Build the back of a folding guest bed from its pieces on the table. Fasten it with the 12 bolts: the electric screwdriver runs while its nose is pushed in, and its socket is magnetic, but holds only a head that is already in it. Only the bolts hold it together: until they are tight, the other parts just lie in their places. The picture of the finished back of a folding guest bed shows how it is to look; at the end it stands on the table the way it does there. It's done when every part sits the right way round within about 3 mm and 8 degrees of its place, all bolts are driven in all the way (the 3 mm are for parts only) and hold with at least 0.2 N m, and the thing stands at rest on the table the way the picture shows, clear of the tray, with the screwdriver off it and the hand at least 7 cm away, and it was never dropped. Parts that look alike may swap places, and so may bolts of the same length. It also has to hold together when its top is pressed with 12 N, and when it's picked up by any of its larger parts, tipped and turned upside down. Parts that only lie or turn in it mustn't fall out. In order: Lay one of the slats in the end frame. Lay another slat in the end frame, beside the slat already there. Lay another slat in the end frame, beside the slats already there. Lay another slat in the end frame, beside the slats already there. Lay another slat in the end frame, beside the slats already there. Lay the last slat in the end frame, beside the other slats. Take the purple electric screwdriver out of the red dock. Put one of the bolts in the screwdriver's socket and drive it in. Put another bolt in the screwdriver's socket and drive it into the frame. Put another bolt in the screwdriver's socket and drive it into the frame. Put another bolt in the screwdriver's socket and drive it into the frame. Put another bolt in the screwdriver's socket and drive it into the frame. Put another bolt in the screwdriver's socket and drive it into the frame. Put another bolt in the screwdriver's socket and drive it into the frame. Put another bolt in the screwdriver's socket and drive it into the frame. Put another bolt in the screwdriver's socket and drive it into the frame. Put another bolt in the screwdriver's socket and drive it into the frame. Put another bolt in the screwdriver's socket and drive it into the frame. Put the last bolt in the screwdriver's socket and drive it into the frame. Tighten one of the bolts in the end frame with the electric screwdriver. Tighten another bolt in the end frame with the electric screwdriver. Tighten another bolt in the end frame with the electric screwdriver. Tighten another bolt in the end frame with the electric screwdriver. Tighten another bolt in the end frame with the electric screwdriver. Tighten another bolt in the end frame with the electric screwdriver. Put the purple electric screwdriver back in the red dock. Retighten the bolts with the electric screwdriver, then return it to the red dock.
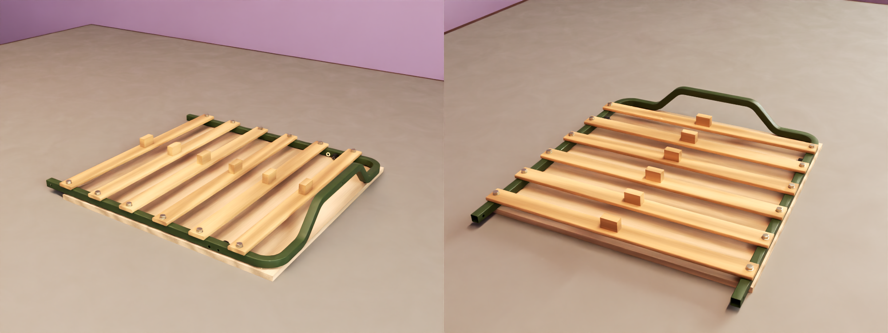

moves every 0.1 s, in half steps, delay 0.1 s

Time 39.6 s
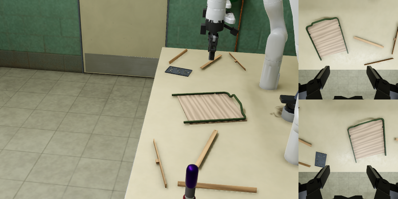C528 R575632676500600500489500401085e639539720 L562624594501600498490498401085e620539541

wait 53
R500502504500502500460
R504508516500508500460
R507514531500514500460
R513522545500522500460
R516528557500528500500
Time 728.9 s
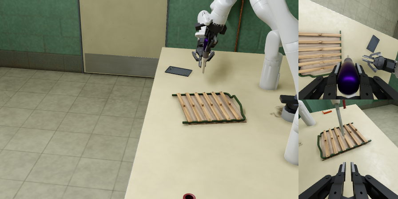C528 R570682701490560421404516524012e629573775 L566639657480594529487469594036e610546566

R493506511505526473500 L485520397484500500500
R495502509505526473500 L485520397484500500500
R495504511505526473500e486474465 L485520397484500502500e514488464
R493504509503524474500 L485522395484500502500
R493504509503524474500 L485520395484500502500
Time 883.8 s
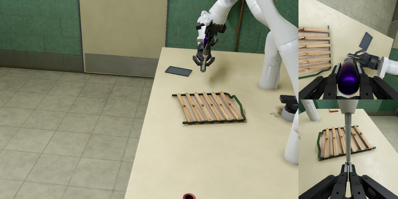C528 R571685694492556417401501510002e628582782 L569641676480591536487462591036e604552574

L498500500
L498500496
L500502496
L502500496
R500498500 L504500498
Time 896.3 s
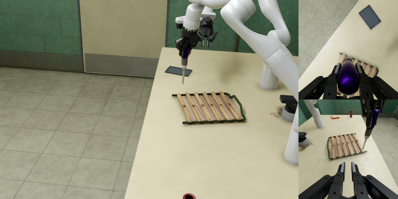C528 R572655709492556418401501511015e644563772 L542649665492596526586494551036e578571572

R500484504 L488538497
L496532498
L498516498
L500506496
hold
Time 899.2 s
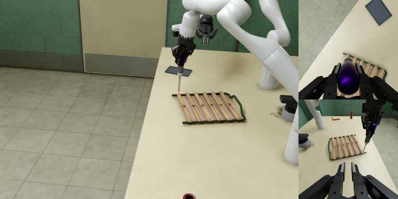C528 R572651710492556417401501510015e645562771 L537659664490597521586497551036e575576575

hold
L500500500
hold
hold
L502498502
hold
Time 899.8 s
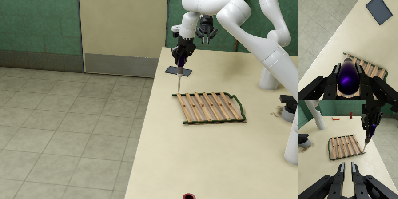C528 R572651710492556417401501510015e645562771 L537660663490597521586497551036e575576575

L500498504
L498498502
L498498498
hold
L500496496
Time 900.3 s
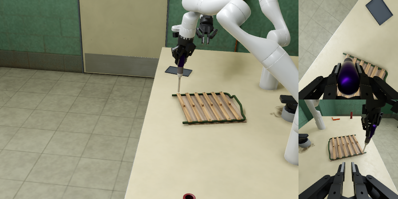C528 R572651710492556417401501510015e645562771 L537660664490597521586498551036e575576576

L504496498
L506498499
L504500502
L498502502
hold
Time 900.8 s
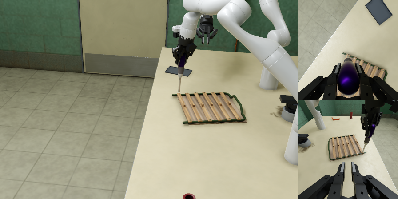C528 R572651710492556417401501510015e645562771 L538660663490597521586497551036e575575575

hold
hold
hold
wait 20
L502500500
hold
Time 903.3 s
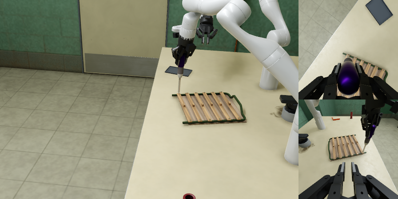C528 R572651710492556417401501510015e645562771 L537661664490597521586497551036e575576575

L502502498
L500500498
hold
L500500500
hold
hold
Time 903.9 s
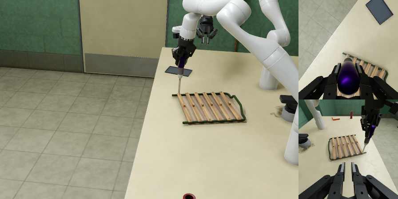C528 R572651710492556417401501510015e645562771 L538661663490597521586497551036e575576575

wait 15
L498500500
hold
L494500501
hold
L500500500
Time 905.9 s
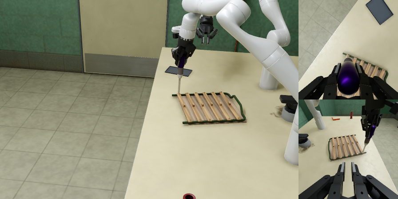C528 R572651710492556417401501510015e645562771 L537661664490597521586497551036e575576575

L504498500
hold
L500498500
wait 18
L500500498
L500502498
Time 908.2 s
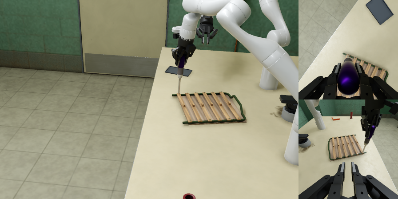C528 R572651710492556417401501510015e645562771 L537661664490597521586498551036e575576575

L502506498
L502508498
L502512498
L502514498
hold
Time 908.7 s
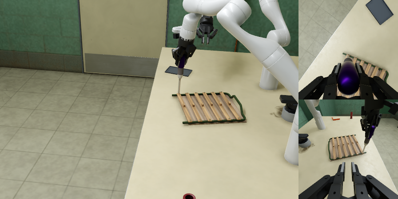C528 R572651710492556417401501510015e645562771 L538662663490597522586498551036e575575574

L502512498
hold
L500514498
hold
hold
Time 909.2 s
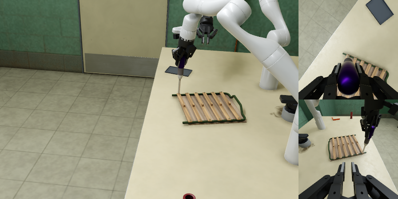C528 R572651710492556417401501510015e645562771 L538662663490597522586498551036e575575574

L502512498
hold
hold
L500512498
hold
